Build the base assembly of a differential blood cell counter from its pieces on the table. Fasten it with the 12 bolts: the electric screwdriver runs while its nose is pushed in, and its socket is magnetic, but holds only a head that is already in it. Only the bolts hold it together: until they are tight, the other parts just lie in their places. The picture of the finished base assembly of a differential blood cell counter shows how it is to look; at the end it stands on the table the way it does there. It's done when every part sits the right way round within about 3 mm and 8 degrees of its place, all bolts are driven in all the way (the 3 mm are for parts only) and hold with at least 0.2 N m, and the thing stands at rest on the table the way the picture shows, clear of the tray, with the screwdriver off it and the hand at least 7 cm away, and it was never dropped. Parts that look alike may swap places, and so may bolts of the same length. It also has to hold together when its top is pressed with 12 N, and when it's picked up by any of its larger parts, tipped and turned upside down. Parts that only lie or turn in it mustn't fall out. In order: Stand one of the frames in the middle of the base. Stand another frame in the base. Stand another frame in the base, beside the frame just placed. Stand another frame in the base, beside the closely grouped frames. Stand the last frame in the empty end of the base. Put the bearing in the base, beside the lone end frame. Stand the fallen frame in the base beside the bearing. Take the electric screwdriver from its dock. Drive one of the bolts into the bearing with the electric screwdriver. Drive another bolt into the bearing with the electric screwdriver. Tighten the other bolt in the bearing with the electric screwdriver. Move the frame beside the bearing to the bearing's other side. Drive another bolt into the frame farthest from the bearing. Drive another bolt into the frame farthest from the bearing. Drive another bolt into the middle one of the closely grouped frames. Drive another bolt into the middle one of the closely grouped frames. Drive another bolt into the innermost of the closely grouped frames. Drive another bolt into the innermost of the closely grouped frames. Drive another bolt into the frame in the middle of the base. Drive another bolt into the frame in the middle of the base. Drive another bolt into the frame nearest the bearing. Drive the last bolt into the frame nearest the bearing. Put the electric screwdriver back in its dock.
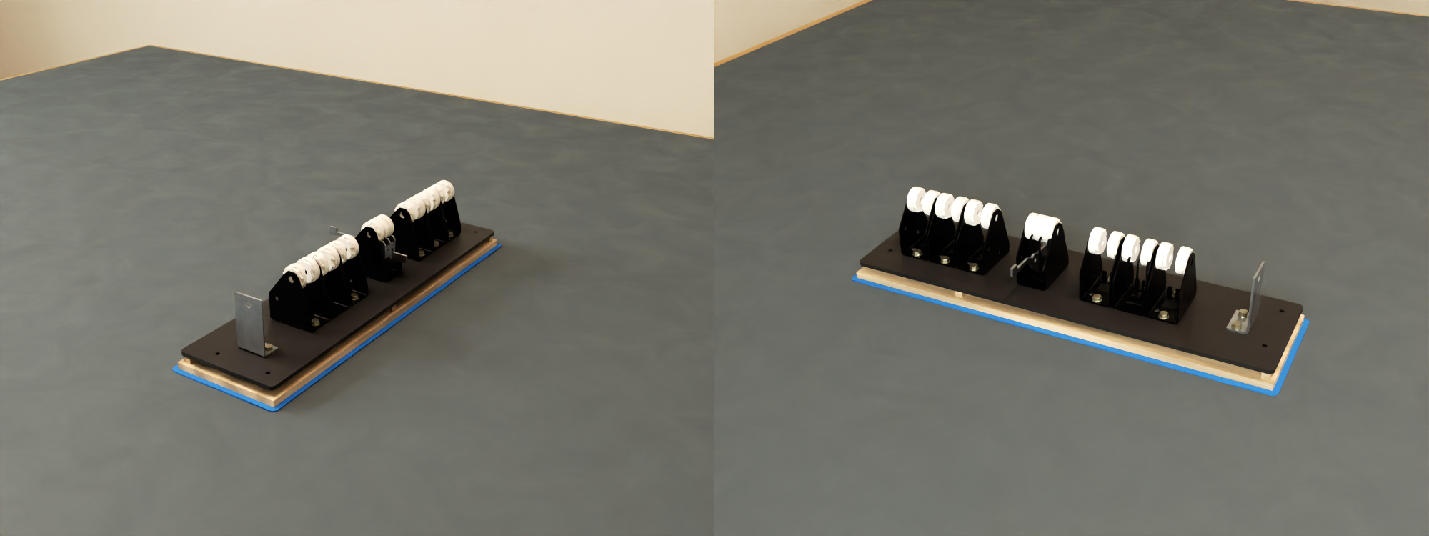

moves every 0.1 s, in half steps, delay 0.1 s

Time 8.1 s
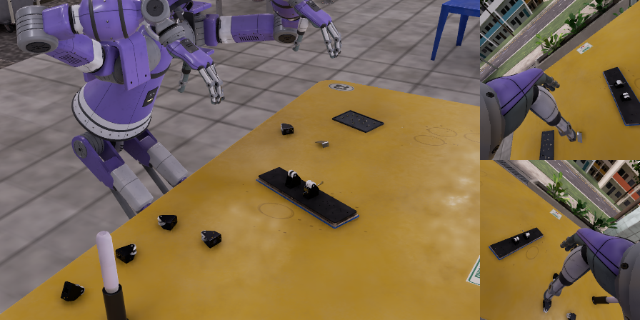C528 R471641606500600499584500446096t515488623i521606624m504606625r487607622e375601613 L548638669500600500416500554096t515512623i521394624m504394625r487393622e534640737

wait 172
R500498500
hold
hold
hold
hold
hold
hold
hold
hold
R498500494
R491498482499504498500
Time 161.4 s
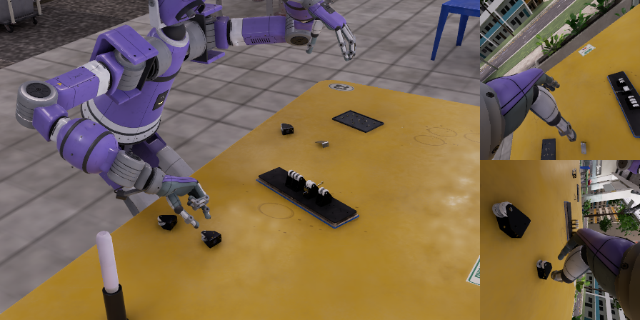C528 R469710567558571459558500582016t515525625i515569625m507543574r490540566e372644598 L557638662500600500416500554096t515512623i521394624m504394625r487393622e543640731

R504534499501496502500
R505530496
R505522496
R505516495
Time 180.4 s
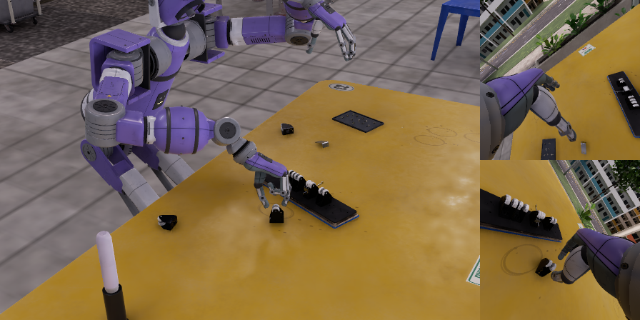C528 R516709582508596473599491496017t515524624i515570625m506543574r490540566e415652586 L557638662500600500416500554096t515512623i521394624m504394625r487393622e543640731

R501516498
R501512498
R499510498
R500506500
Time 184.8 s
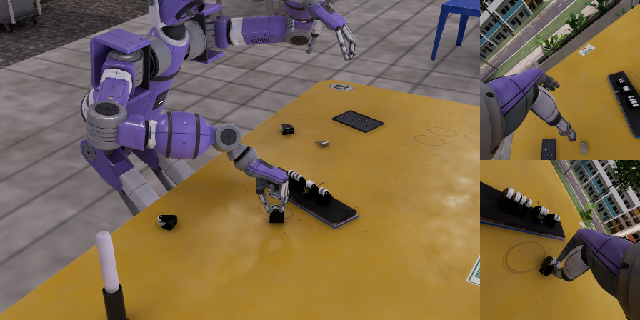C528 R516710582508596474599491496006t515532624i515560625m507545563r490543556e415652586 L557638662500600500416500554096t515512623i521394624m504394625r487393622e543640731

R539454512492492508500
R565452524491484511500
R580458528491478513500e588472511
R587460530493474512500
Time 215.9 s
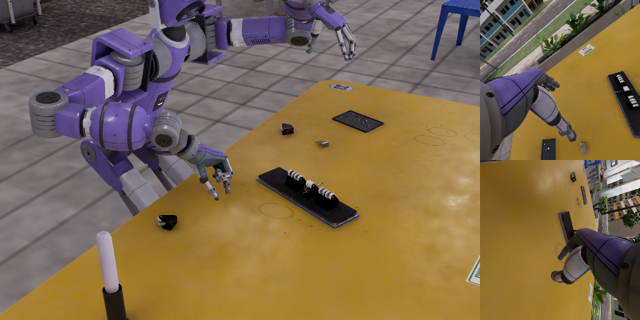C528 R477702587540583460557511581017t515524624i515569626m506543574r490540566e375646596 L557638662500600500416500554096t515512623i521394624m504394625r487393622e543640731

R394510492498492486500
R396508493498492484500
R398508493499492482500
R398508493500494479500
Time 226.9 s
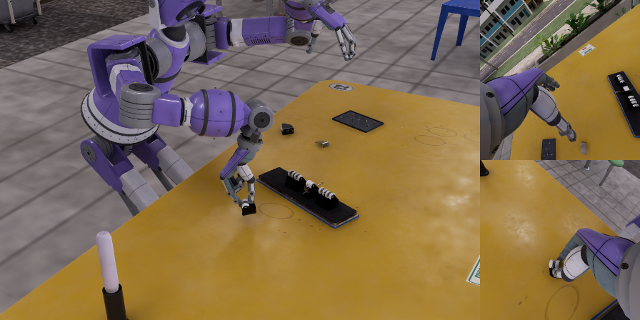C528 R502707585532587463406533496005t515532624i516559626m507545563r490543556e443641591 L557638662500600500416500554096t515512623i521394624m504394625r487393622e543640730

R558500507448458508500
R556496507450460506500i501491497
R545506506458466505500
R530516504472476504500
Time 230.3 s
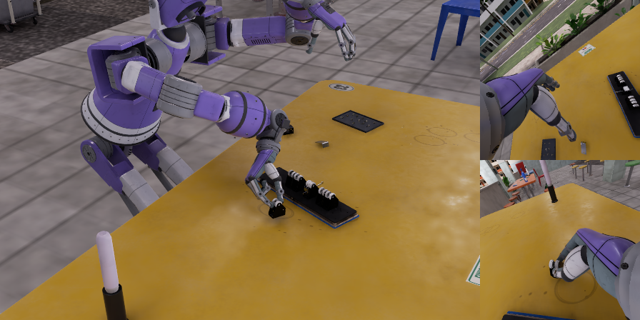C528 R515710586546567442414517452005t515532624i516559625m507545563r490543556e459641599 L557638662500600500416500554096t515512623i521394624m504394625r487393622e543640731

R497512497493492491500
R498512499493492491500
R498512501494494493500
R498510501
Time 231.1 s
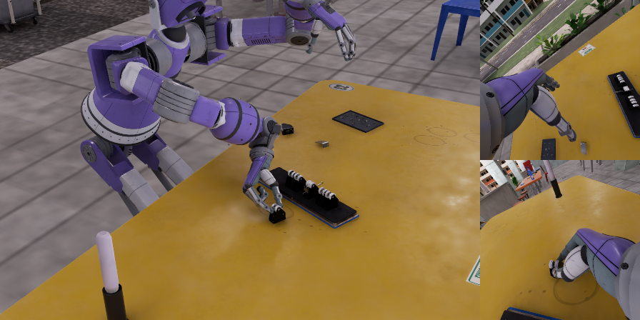C528 R515713586553562442418520447005t515531624i516558625m507545563r490543556e457643598 L557638662500600500416500554096t515512623i521394624m504394625r487393622e543640731

R500504500
hold
R500504500
hold
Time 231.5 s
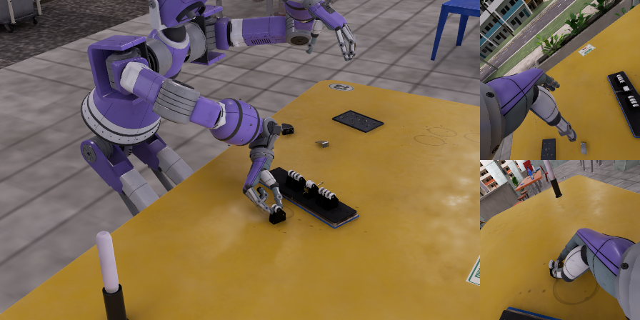C528 R515714586553562442418520447005t515531624i516558625m507545563r490543556e457644598 L557638662500600500416500554096t515512623i521394624m504394625r487393622e543640731

R500500500
hold
hold
hold
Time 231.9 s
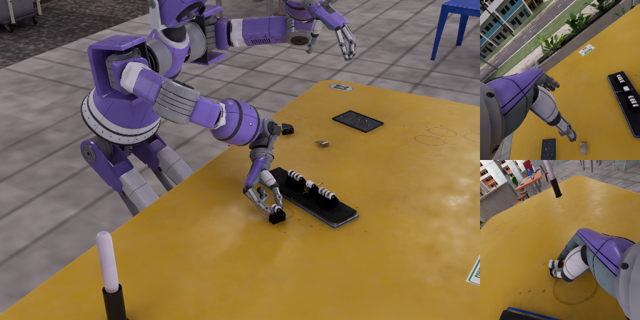C528 R515714586553562442418520447005t516531624i516558625m507545563r490543556e457644598 L557638662500600500416500554096t515512623i521394624m504394625r487393622e543640731

hold
hold
Rt500507498
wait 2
Rt500506499i501493498
Rt500503499i500497499
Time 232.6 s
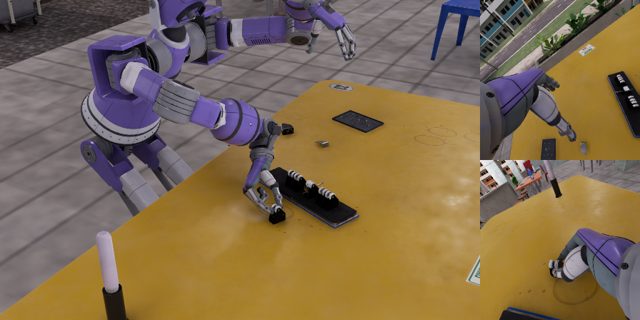C528 R515714586553562442418520447005t515531624i516558625m507545563r490543556e457644598 L557638662500600500416500554096t515512623i521394624m504394625r487393622e543640731

Rt500499500i500501500
Rt500499500
Rt500498500i500502500
Rt500498500i499502500
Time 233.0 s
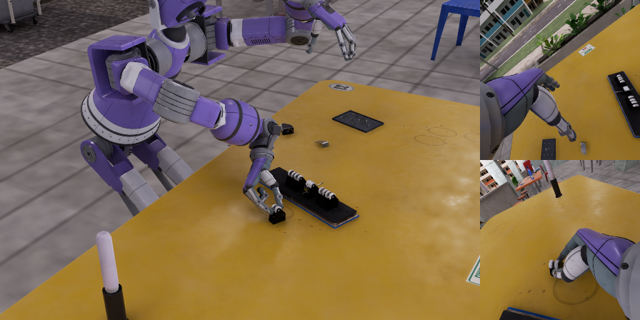C528 R515714586553562442418520447007t515530624i516560626m507545563r490543556e457644598 L557638662500600500416500554096t515512623i521394624m504394625r487393622e543640731

Rt500496500i499505500m500500501
Rt500495500i499508500m500499505r500498505
Ri500507500m500499504r500497506
Rt500498500m500499507r500498508
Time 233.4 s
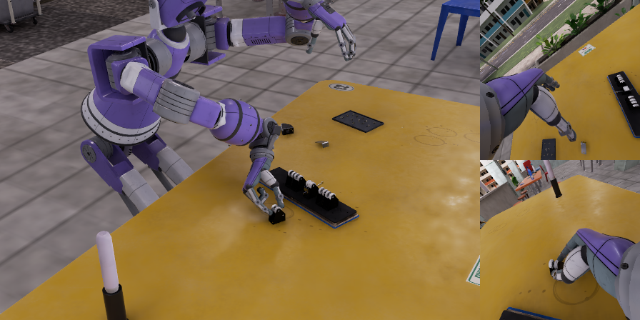C528 R515714586553562442418520447016t515525624i515567626m507544567r490541560e457644598 L557638662500600500416500554096t515512623i521394624m504394625r487393622e543640731

Ri500502500
Rm499500505r500500504
hold
Rm500500502
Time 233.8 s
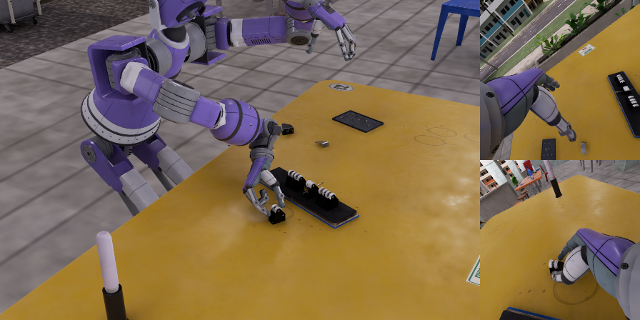C528 R515714586553562442418520447017t515524624i515570626m506543573r490540566e457644598 L557638662500600500416500554096t515512623i521394624m504394625r487393622e543640731

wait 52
R499494502
R492482508
R488468516502504499500
R484456519505516495500
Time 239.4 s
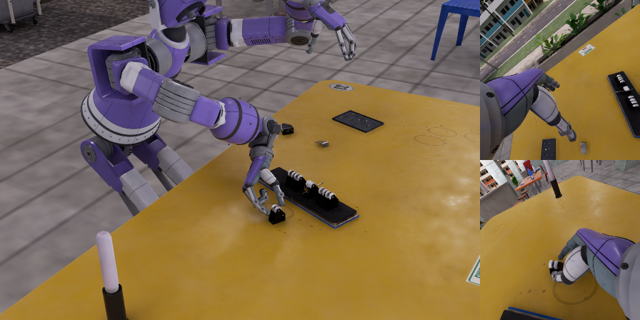C528 R514712587553562442418520447017t515524624i515570626m507543574r490540566e456642598 L557638662500600500416500554096t515512623i521394624m504394625r487393622e543640731

R486456516510530491500
R495474505515542486500
R505490496519550484500
R509498493520554482500e518496512
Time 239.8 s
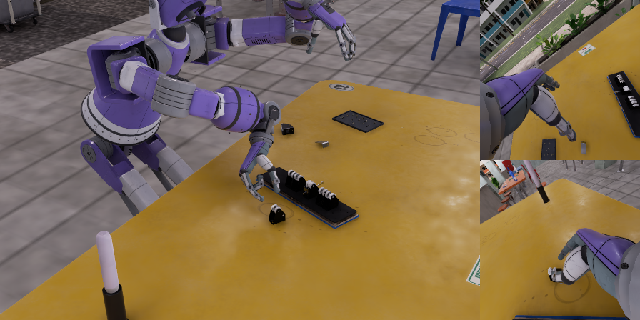C528 R512705589541564435409532474017t515524624i515570626m507543574r490540566e456641598 L557638662500600500416500554096t515512623i521394624m504394625r487393622e543640731

R509498495520554482500
R509496495520554482500e513498509
R509496493520552482500
R508496492520552482500
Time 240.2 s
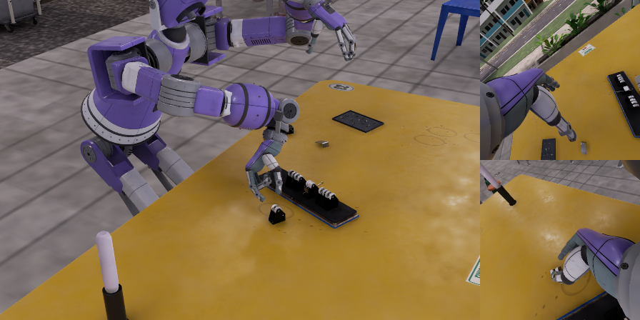C528 R513704587524569432412545515017t515524624i515570626m507543574r490540566e459641600 L557638662500600500416500554096t515512623i521394624m504394625r487393622e543640731

R507498490520554482500
R507496490520554482500
R508496492518554483500
R508496492520554482500e499504498
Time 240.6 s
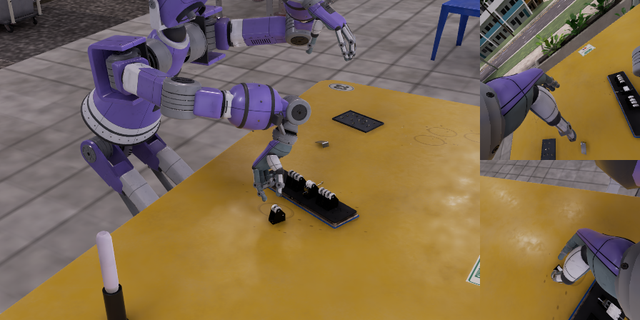C528 R514704586509576436429550549017t515524624i515570626m507543574r490540566e460644600 L557638662500600500416500554096t515512623i521394624m504394625r487393622e543640731

R508496492520554482500
R507494490519554480500
R506496490517552481500
R505498488520552482500
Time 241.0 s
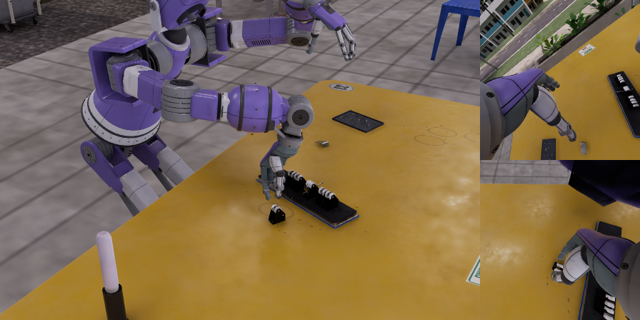C528 R515703585496584446461549578017t515524624i515570626m507543574r490540566e458645599 L557638662500600500416500554096t515512623i521394624m504394625r487393622e543640730

R505496488520554482500
R505496488520554482500e478504487
R505496488520554482500
R505496488520552482500
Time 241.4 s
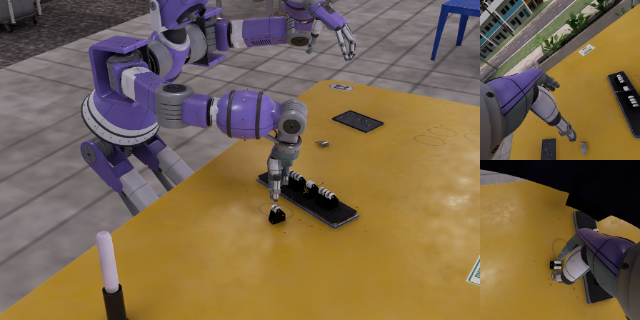C528 R516702583489592463505537593017t515524624i515570626m507543574r490540566e454646596 L557637662500600500416500554096t515512623i521394624m504394625r487393622e543640731

R503500489518552483500
R503496489517554481500
R503496489519554480500
R503496489520552482500
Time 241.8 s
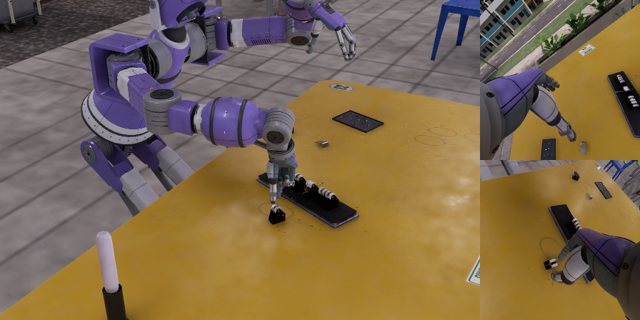C528 R516702581490597478540524588017t515524624i515570626m507543574r490540566e445649592 L557638662500600500416500554096t515512623i521394624m504394625r487393622e543640731

R504498491520552482500
R502498491519554480500
R501498489519554480500
R501498489520550482500
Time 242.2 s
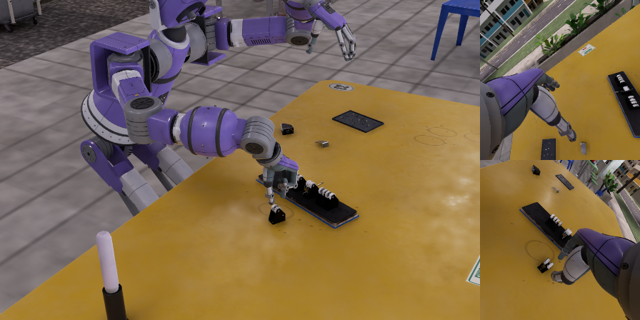C528 R517702580498600494573505568017t515524624i515570626m507543574r490540566e433653588 L557638662500600500416500554096t515512623i521394624m504394625r487393622e543640731

R500502494517542485500
R498514501512528490500e461506494
R499520502505516495500
hold
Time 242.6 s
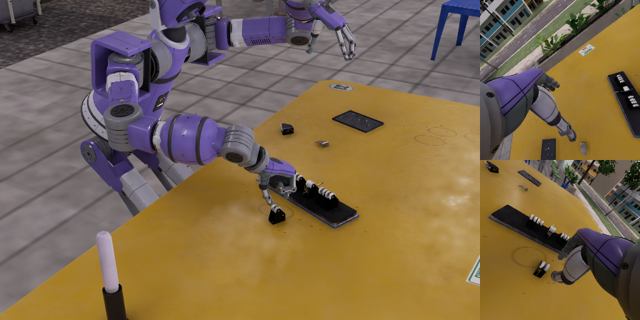C528 R518703579507600504588492547017t515524624i515570626m507543574r490540566e425655587 L557638662500600500416500554096t515512623i521394624m504394625r487393622e543640731

hold
R500500500
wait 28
R499502502500498500500
R500512506502492499500
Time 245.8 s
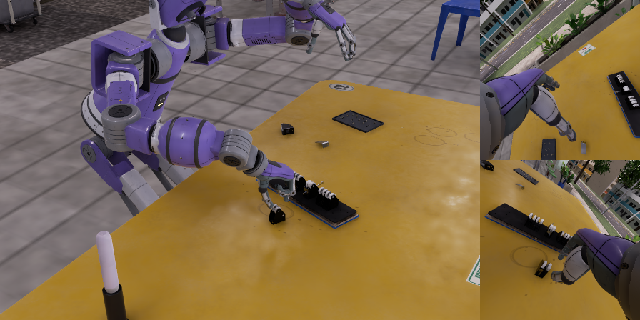C528 R518705580507600504588492547017t515524624i515570626m507543574r490540566e425655587 L557638662500600500416500554096t515512623i521394624m504394625r487393622e543640731

R499520511502488499500
R501524510
R502524506500496500500
R501518502
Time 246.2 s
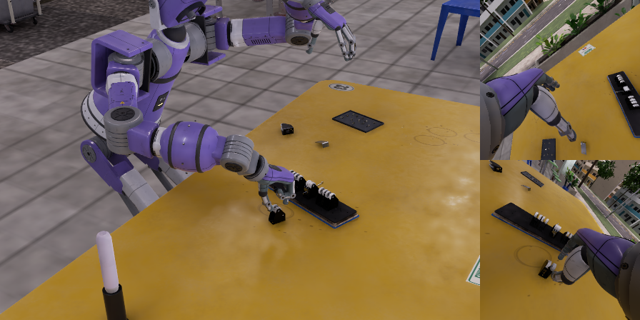C528 R518709581507600505585491552017t515524624i515570626m507543574r490540566e426657587 L557638662500600500416500554096t515512623i521394624m504394625r487393622e543640731

R501516502
R501514502
R500512500
hold
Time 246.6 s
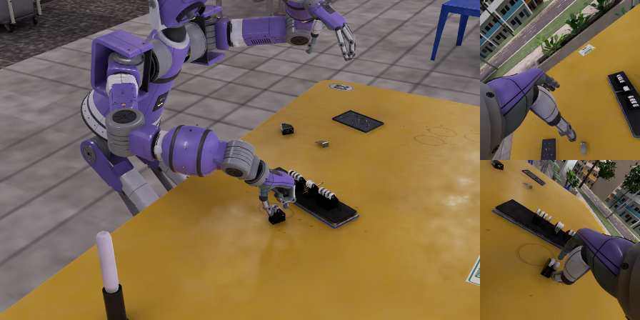C528 R518712582507600505585491552017t515524624i515570626m507543574r490540566e426659587 L557638662500600500416500554096t515512623i521394624m504394625r487393622e543640731

R500502500
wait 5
Rt500502501i500496500
Rt500504501i500494500
Rt500504500i500494500
